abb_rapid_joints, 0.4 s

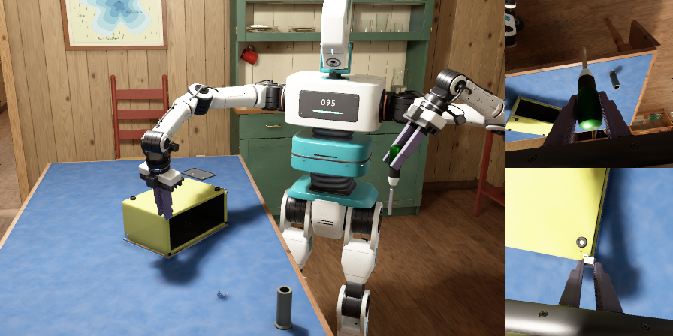R joints 97 34 -122 45 112 -90 20, 545 -408 168, -25 -8 -97, 22 97 -13, 18. L joints 93 74 -65 111 112 -84 -18, 446 253 390, 29 -47 -83, 86 51 1, 38. Torso joints 397. Base. Camera 1829 372 829, -88 -34 -33, -36 93 1
T_ROB_R: MoveAbsJ [97.4,34.0,-122.1,44.7,111.9,-90.2,19.7], vmax, fine, tool0;
T_ROB_R: g_MoveTo 18.1;
T_ROB_L: MoveAbsJ [92.9,73.7,-65.3,111.2,111.8,-83.5,-17.6], vmax, fine, tool0;
T_ROB_L: g_MoveTo 37.7;
Set_torso [396.8];
Set_base [0.0,0.0,0.0];

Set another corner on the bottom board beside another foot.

T_ROB_R: MoveAbsJ [97.1,34.8,-122.4,46.0,111.3,-89.7,20.2], vmax, fine, tool0;
T_ROB_R: g_MoveTo 12.2;
T_ROB_L: MoveAbsJ [93.0,73.7,-65.2,111.2,111.9,-83.6,-17.5], vmax, fine, tool0;
T_ROB_L: g_MoveTo 0.5;
